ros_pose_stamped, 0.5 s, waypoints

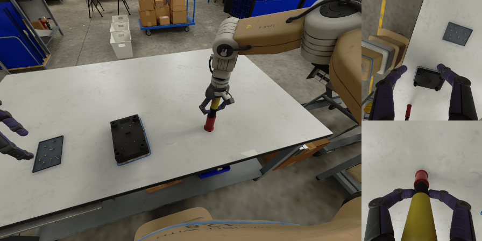R 480 -263 114, -1 -1 -100, -10 100 0, 24, tips 0 -22 129, 0 19 130. L 370 291 277, 0 1 -100, 90 43 0, 66, tips 0 42 149, 0 -41 150. Base. Head -15 50. Camera 100 -20 574, 62 -17 -77, -26 -97 0
right_pose: {position: {x: 0.4795, y: -0.2628, z: 0.1137}, orientation: {x: 0.048, y: -0.999, z: 0.003, w: 0.004}}
right_gripper: {position: 0.0239}
right_thumb: {thumb_x: 0.0000, thumb_y: -0.0216, thumb_z: 0.1294}
right_index: {index_x: 0.0000, index_y: 0.0189, index_z: 0.1302}
left_pose: {position: {x: 0.3703, y: 0.2908, z: 0.2767}, orientation: {x: -0.532, y: -0.847, z: -0.002, w: 0.003}}
left_gripper: {position: 0.0663}
left_thumb: {thumb_x: 0.0000, thumb_y: 0.0422, thumb_z: 0.1494}
left_index: {index_x: 0.0000, index_y: -0.0407, index_z: 0.1497}
base: {forward: 0.0000, left: 0.0000, turn_left: 0.000}
head: {pan: -0.261, tilt: 0.873}

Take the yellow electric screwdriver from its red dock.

right_pose: {position: {x: 0.4790, y: -0.2629, z: 0.1141}, orientation: {x: 0.048, y: -0.999, z: 0.003, w: 0.005}}
right_gripper: {position: 0.0094}
right_thumb: {thumb_x: 0.0000, thumb_y: -0.0031, thumb_z: 0.1180}
right_index: {index_x: 0.0000, index_y: -0.0102, index_z: 0.1098}
left_pose: {position: {x: 0.3702, y: 0.2909, z: 0.2767}, orientation: {x: -0.532, y: -0.847, z: -0.002, w: 0.003}}
left_gripper: {position: 0.1261}
left_thumb: {thumb_x: 0.0000, thumb_y: 0.0751, thumb_z: 0.1461}
left_index: {index_x: 0.0000, index_y: -0.0733, index_z: 0.1465}
base: {forward: 0.0000, left: -0.0001, turn_left: 0.000}
head: {pan: -0.259, tilt: 0.873}
